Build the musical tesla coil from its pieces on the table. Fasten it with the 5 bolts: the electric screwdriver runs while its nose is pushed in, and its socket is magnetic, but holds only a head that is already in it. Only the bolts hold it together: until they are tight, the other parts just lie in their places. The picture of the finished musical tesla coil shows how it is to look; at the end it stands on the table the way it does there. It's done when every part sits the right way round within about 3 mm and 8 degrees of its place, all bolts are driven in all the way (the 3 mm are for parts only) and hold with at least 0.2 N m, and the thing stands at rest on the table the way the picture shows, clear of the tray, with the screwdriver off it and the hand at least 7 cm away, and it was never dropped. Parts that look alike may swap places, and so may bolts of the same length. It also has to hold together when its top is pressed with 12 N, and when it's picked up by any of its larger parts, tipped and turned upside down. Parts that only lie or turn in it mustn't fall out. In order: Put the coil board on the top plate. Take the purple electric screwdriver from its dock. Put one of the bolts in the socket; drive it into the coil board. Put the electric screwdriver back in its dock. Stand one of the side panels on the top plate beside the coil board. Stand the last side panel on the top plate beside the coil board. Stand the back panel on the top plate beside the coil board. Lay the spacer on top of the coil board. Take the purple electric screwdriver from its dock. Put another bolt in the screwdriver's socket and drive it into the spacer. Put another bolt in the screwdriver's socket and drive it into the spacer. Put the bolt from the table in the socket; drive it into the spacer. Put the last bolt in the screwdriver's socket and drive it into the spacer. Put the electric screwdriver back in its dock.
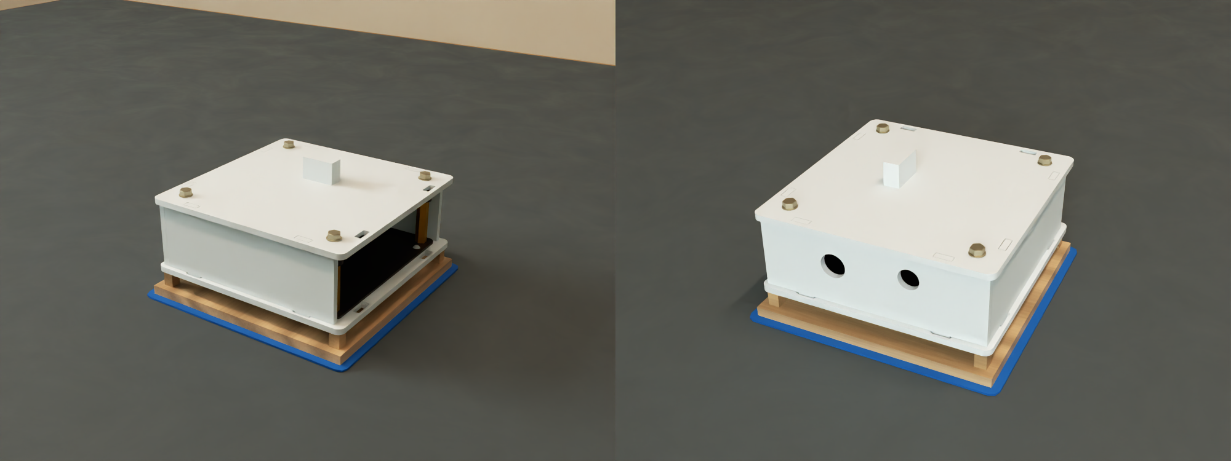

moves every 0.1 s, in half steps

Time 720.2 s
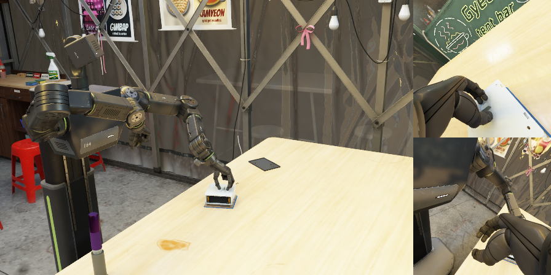C518 R430629643472596510538501593020t512522604i520556605m505556605r491534555l482532550e389564563 L513688673501600495402502521022t513478604i520444606m505443605r492466555l482467550e474621751

L497472500
L499450499
L497440500
L497444497
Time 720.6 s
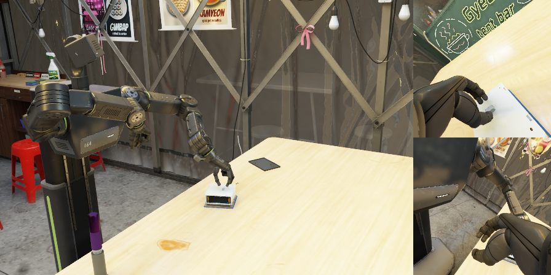C518 R430629643472596510538501593020t512522604i520556605m505556605r491534555l482532550e389564563 L513683673501600495402502521022t513478604i520444606m505443605r492466555l482467550e473620752

L497462500
L499478499
hold
hold
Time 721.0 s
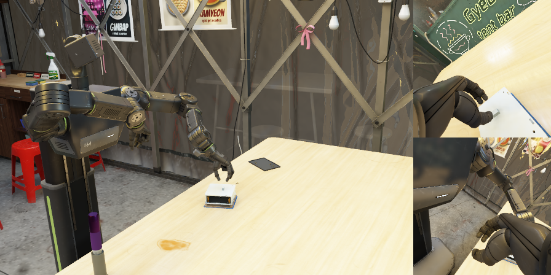C518 R430629643472596510538501593020t512522604i520556605m505556605r491534555l482532550e389564563 L513678673501600495402502521022t513478604i520444606m505443605r492466555l482467550e474618753

hold
L497498500
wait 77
Rt500498501i500504501m500502500r500500501
Rt500488502i500515502m500509502r500499510l500499504
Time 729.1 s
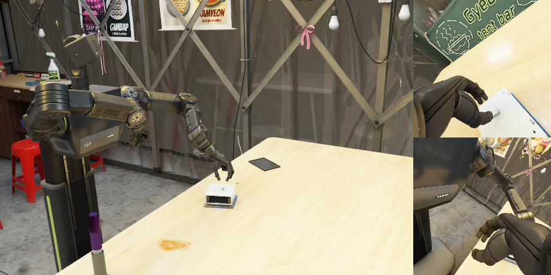C518 R430629643472596510538501593023t512521604i520558606m505557605r491534556l482532550e389564563 L513678673501600495402502521022t513478604i520444606m505443605r492466555l482467550e474618753

Rt500477501i499524501m499521502r499508532l500500520
Rt500471499i498525499m498527501r498532545l497518538
Rt500477497i498520497m498522499r498554535l494548534
Rm499515498r499549516l493554517
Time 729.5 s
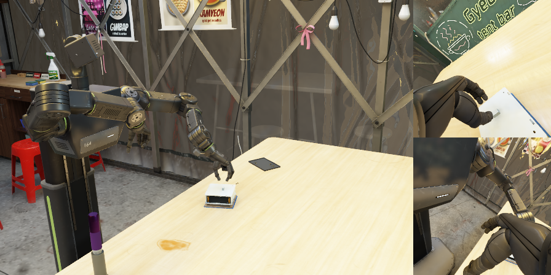C518 R430629643472596510538501593080t512492604i518586605m503584606r489571603l478560591e389564563 L513678673501600495402502521022t513478604i520444606m505443605r492466555l482467550e474618753

Rr500525502l497536501
Rm500504499r500511498l499516494
Rl500506497
Rr500504499
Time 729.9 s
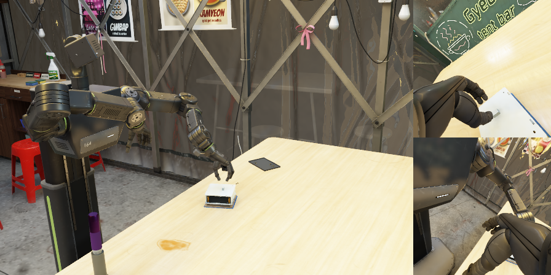C518 R430629643472596510538501593080t512489603i518589604m503589605r489589602l476586587e389564563 L513678673501600495402502521022t513478604i520444606m505443605r492466555l482467550e474618753

hold
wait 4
R496498501501498499500
R494496508506496500500
R491494514510494499500
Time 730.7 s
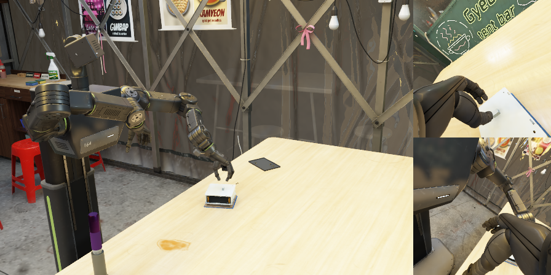C518 R430628643472595511537500593080t512489603i518589604m503590605r489590602l476588586e389565563 L513678673501600495402502521022t513478604i520444606m505443605r492466555l482467550e474618753

R489490521517492498500e508538485
R486484526521488496500
R485480531528486495500e509568475
R482474533534484493500e507580472
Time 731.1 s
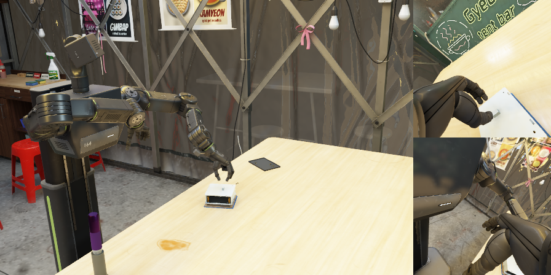C518 R428626648473594521530488595080t512489603i518589604m503590605r489590602l476588586e390571560 L513678673501600495402502521022t513478604i520444606m505443605r492466555l482467550e474618753

R482468533540484493500e504596469
R483462529546484490500e498606469
R485456522549486487500e492618471
R487450512553490483500e483628473 Le501500499
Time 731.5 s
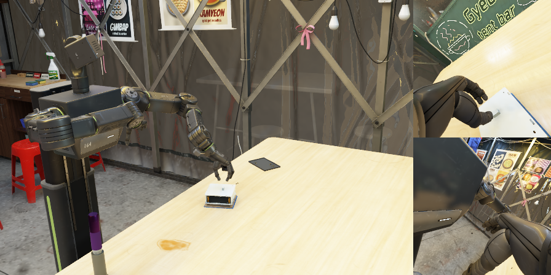C518 R427621653475589538522467592080t512489603i518589604m503590605r489590602l476588586e390586556 L513678673501600495402502521022t513478604i520444606m505443605r492466555l482467550e474618753

R489448500556494481500e472638476
R493446484559498478500e460642480
R498450469560504477500e447646487
R502456452559510475500e434646496
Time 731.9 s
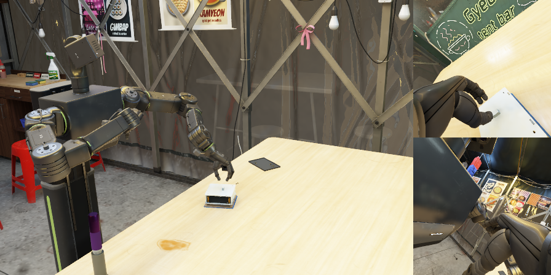C518 R426611652486574566513436575080t512489603i518589604m503590605r489590602l476588586e385607552 L513678673501600495402502521022t513478604i520444606m505443605r492466555l482467550e474618753

R504466436556516475500e416644504
R504478419552524473500e402638512
R502492408548532475500e388628520
R496506397540538476500e376616528
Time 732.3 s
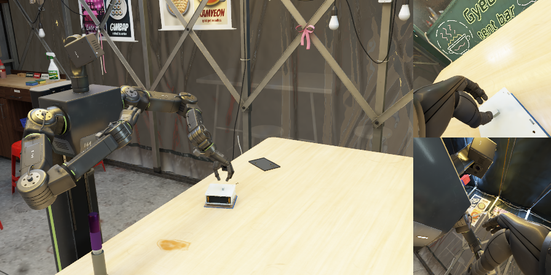C518 R427607640505554584511416553080t512489603i518589604m503590605r489590602l476588586e370629553 L513678672501600495402502521022t513478604i520444606m505443605r492466555l482467550e474618753

R491520391533542477500e367598534
R484532389525544480500e361578539
R475544389516546482500e357558543
R467552391506546486500e356538545
